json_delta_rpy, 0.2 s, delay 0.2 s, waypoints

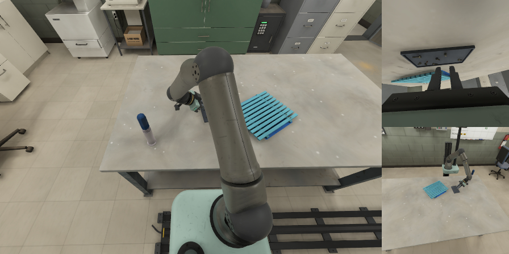R 590 52 47, 23 -72 -65, 97 25 6, 18. Base. Camera 5 149 673, 57 -1 -82, -2 -100 0

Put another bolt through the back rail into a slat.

{"arm": {"position": {"x": 1.7, "y": 10.0, "z": -14.5}, "rotation": {"roll": -1.2, "pitch": 2.7, "yaw": 2.6}}, "base": {"forward": 0.0, "left": 0.5, "turn_left": 0.0}}
